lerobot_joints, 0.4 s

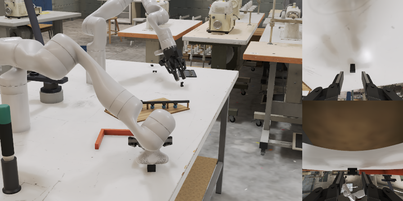R joints -36 83 -37 48 -7 95 130, 569 -350 788, -32 80 -51, -93 -37 0, 42. L joints -76 64 -71 130 99 32 145, 466 429 813, 45 -22 -87, 44 90 0, 42. Camera 946 -1486 1326, -30 90 -31, 95 32 1
{"right_j1.pos": -35.6, "right_j2.pos": 83.1, "right_j3.pos": -36.6, "right_j4.pos": 47.5, "right_j5.pos": -7.3, "right_j6.pos": 94.6, "right_j7.pos": 129.6, "right_grip.pos": 49, "left_j1.pos": -75.9, "left_j2.pos": 63.8, "left_j3.pos": -70.6, "left_j4.pos": 129.9, "left_j5.pos": 99.2, "left_j6.pos": 32.3, "left_j7.pos": 145.5, "left_grip.pos": 50}

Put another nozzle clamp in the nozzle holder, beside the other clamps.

{"right_j1.pos": -35.5, "right_j2.pos": 83.5, "right_j3.pos": -36.5, "right_j4.pos": 47.2, "right_j5.pos": -7.2, "right_j6.pos": 94.6, "right_j7.pos": 129.8, "right_grip.pos": 49, "left_j1.pos": -75.9, "left_j2.pos": 63.8, "left_j3.pos": -70.6, "left_j4.pos": 129.9, "left_j5.pos": 99.2, "left_j6.pos": 32.3, "left_j7.pos": 145.5, "left_grip.pos": 50}
